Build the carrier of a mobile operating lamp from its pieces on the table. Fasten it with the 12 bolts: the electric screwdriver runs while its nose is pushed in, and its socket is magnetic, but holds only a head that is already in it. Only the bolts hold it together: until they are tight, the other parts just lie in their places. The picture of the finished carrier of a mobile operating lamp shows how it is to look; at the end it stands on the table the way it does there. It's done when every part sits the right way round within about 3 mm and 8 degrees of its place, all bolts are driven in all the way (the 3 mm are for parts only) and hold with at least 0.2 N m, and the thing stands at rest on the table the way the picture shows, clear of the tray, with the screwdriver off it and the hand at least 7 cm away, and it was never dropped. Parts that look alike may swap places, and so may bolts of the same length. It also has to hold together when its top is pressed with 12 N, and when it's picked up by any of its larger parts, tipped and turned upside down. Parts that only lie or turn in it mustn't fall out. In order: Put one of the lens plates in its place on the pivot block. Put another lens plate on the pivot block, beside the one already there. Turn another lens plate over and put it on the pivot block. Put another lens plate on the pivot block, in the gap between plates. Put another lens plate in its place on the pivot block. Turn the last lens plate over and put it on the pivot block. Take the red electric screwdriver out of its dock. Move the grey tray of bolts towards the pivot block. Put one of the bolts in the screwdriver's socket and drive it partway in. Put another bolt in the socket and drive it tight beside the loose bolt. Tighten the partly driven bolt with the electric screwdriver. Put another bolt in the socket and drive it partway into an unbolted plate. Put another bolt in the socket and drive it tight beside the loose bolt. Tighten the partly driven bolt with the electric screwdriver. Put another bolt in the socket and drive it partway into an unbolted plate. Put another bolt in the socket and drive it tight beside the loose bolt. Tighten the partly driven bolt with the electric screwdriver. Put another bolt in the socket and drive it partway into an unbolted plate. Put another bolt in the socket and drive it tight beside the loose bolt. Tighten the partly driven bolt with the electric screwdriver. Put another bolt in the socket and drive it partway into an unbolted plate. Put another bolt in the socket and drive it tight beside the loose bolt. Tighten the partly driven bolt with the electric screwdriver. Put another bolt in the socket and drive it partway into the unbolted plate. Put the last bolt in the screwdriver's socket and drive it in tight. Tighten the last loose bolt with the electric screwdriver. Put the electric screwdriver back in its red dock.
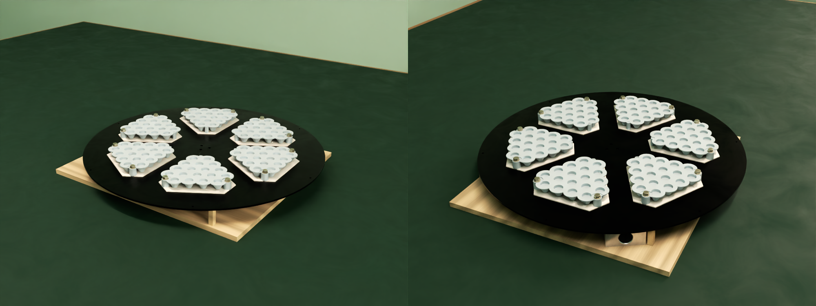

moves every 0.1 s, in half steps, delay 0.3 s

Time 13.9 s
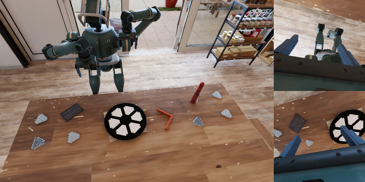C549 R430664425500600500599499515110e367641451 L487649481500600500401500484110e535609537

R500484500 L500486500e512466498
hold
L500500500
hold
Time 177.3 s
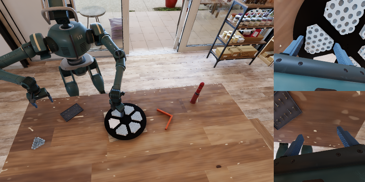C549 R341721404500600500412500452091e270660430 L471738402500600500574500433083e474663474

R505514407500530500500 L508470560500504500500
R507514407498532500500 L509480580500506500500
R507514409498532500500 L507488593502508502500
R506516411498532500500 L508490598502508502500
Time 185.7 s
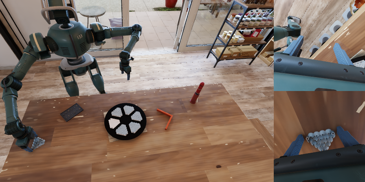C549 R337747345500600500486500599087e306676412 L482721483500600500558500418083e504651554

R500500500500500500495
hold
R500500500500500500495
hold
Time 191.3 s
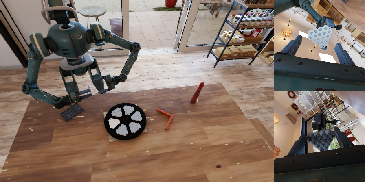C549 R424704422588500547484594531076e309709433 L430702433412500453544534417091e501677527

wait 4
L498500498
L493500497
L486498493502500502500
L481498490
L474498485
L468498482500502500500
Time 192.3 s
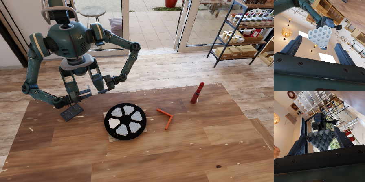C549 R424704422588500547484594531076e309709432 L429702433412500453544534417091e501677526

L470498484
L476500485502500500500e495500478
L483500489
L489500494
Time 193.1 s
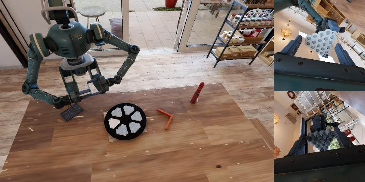C549 R424704422588500547484594531076e309709432 L419702428411501454543536417091e499679518

hold
L500500500500500500495
L500500500500500500495
L500500500500500500495
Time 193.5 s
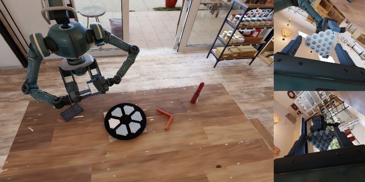C549 R424704422588500547484594531076e309709432 L419701427411501454543536417091e499679518

L500500500500500500495
L500500500500500500495
L500500500500500500495
L500500500500500500495
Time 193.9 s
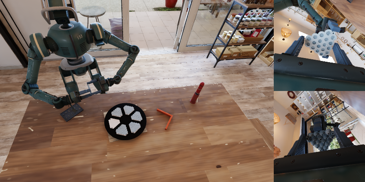C549 R424704423588500547484594531076e309709432 L419701427411501454543536417079e499679518

hold
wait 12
R500500500500500500515
hold
hold
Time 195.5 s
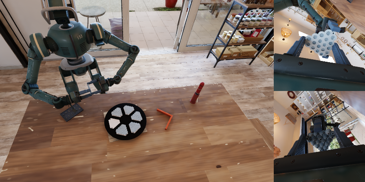C549 R424704422588500547484594531076e309709432 L419701427411501454543536417074e499679518

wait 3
R498500498
R493502497 L505500503
R484502491 L511502504499500496500
R472502483498498500500 L519506502496500489500
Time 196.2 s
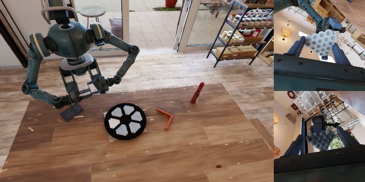C549 R424704422588500547484594531091e309709432 L419701427411501454543536417074e499679518

R461504478495498503500 L526512497494502479500
R448506476489500508500 L533518493491504467500
R437510481479498517500 L538522488487506456500
R425514485466496525500 L541526481484510444500
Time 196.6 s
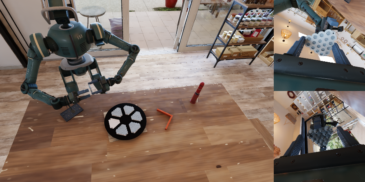C549 R420705421588500547483594531091e306709432 L421702428411503454545533417074e500678519

R418518489459496531500 L542530477483512440500e505434466
R417522493456494536500 L542530477484516442500
R417524493455490538500 L545528478486520442500
R412520488453486540500 L547528480488522441500
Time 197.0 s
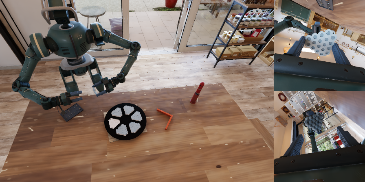C549 R409706417587514547474595519091e295700430 L428706426413523456548514413074e502668516

R407520487456484542500 L545530480490526443500
R407518487458484542500 L543528479491528447500
R409518486460482541500 L545526478493530446500
R407516485460480543500 L549526482497534446500
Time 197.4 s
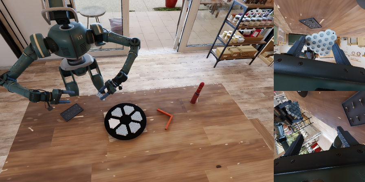C549 R387712415572557539445582482091e281685428 L439713420427558463532480407074e501656508

R406516483462478545500 L551526481499538447500
R408518482465478546500 L551526481502538451500e465472448
R413516483468478543500 L551526481505538454500
R420512488474480540500 L553524479507542454500
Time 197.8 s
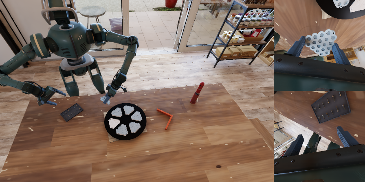C549 R369715412548583527430555455091e274673430 L448719416445579472503468405074e496648498

R437510491480484533500 L551526481509542455500
R460508494488490521500 L547526482510538461500
R481504496494496511500 L538526488510532469500
L527528490510524478500
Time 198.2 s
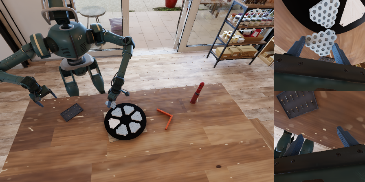C549 R347719409511599506427512432091e271668431 L461725411475596488459478412074e487644487

R500500500 L517526492507514486500
L505520497503506493500
L500512500
hold
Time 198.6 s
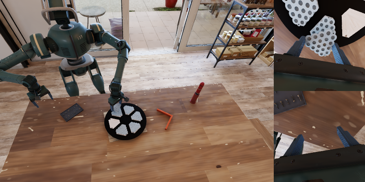C549 R342720408500600500430500429091e270668431 L469730408496600498437495423074e479646478

hold
hold
hold
hold
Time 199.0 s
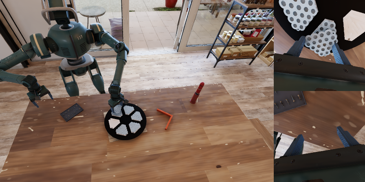C549 R342720408500600501430500429091e270668431 L470734408500600500433500426074e477648476

B500502498
B501506493
B502510488
B502515483
B502519478
B503523473
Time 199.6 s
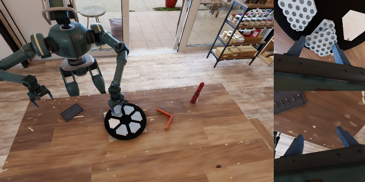C549 R342720409500600501429501430091e271668433 L470734407500600500432500427074e478648476

B504527469
B505530465
B506532462
B506534460
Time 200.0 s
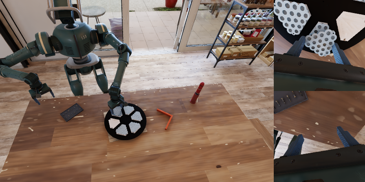C549 R342720414500600501424501435091e273668442 L470734403500600500427500432074e482648472

B506536458
B506537457
B506537457
B506536457
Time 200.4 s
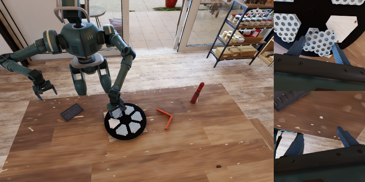C549 R344720423500600501417501445091e278668458 L469734397500600500419500441074e490648464

B506535458
B506533460
B505532463
B504529466
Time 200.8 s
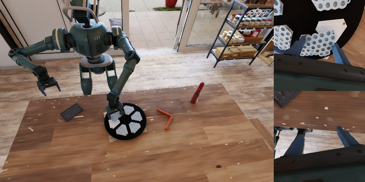C549 R347720432500600501410500456091e286668476 L468734390500600500412500452074e497648454

B504526469
R498500500 B504522473
R498500500500498500500 B503519478
R500500500 B502514483
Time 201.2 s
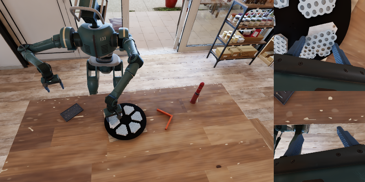C549 R350720440500600501406500466091e295668491 L466734384500600500407500462074e502648444

B501510489
B500505494
hold
hold
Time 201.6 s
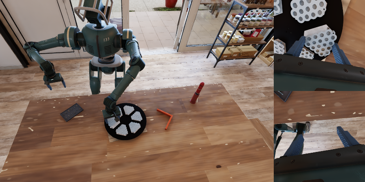C549 R353720444500600500404500471091e301667499 L464734381500600500405500468074e504648438

hold
hold
hold
hold
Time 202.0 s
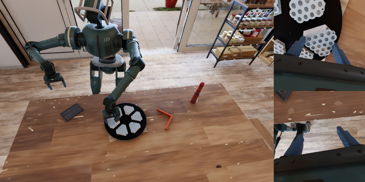C549 R353720444500600500404500472091e302668500 L464734381500600500405500469074e504648437

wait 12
L500502500
L504506501
L507514503
L509520506
L509522506
L509520502
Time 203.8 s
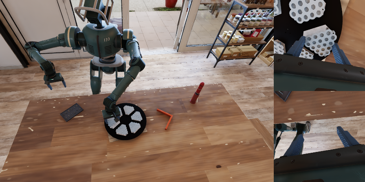C549 R353720444500600500404500472091e302668500 L464735381500600500405500469074e505649437

L506514501
L502508500
L500504500
hold
